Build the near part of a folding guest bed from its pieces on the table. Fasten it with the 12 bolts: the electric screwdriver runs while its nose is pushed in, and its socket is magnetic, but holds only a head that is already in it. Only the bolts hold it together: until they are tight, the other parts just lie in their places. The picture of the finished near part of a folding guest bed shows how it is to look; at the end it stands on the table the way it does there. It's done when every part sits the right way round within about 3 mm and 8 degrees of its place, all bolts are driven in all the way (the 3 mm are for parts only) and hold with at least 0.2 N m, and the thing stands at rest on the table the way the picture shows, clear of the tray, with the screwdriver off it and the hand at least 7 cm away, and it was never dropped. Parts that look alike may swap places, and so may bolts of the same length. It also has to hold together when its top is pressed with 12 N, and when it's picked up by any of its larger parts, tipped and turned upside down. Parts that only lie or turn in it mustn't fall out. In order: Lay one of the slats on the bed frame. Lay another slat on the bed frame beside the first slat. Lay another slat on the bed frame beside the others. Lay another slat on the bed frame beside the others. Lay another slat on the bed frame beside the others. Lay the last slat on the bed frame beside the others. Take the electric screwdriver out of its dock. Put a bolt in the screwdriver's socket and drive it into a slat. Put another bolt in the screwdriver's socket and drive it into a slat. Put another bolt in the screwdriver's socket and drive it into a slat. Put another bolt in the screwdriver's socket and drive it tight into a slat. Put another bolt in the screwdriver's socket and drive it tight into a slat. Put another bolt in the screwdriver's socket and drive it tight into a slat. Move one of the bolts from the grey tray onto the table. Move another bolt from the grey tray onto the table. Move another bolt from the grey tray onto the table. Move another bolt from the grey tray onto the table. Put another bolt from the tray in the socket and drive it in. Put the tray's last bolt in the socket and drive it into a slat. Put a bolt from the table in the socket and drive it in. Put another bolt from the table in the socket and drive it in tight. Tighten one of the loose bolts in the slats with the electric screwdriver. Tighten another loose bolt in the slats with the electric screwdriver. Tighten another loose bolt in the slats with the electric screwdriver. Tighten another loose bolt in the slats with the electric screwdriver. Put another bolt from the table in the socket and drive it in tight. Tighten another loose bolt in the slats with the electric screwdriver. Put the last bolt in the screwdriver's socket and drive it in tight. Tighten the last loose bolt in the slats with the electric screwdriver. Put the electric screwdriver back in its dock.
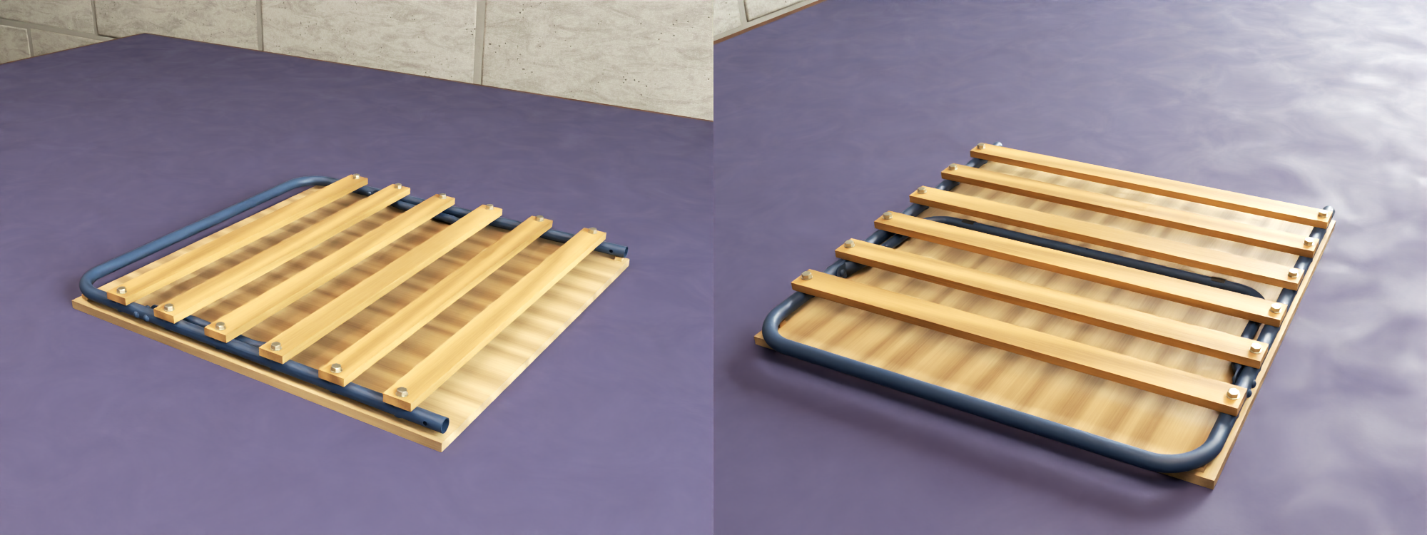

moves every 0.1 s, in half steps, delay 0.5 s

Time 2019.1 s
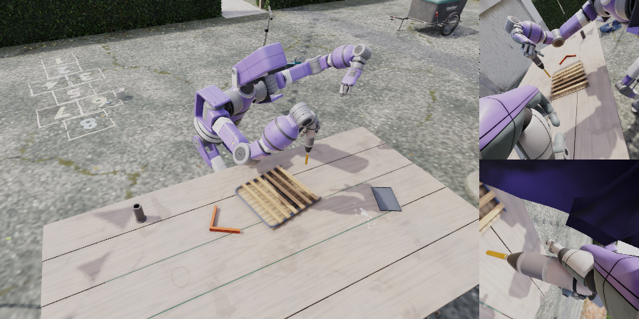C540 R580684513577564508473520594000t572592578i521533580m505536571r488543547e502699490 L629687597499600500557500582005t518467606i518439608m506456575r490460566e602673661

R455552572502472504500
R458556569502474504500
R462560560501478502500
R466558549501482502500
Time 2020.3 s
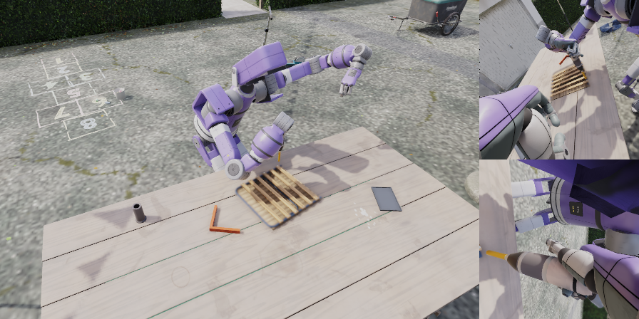C540 R554713553564564543434518572000t572592578i521533580m504536571r488543547e493725497 L629687597499600500557500582005t518467606i518439608m506456575r490460566e602672662

hold
hold
hold
hold
hold
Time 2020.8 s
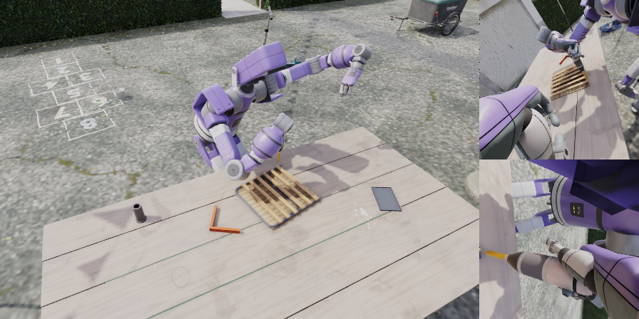C540 R554713553564564543433518572000t572592578i521533580m504536571r488543547e493725497 L629687597500600500557500582005t518467606i518439608m506456575r490460566e602672662

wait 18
R499500498
R498504496
R497508493
R496510491
R494510492
R495508494
R497506493
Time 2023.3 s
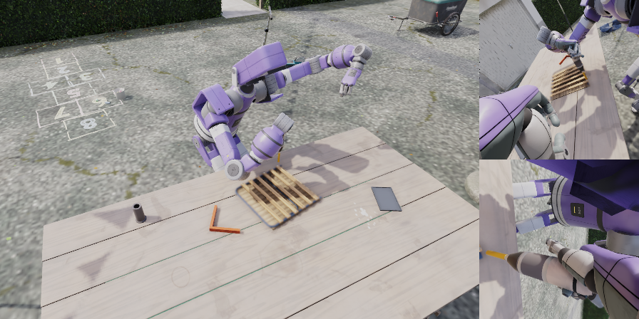C540 R554713552564564543433518572000t572592578i521533580m504536571r488543547e493725497 L629687597499600500557500582005t518467606i518439608m506456575r490460566e602672662

R498502496
hold
hold
hold
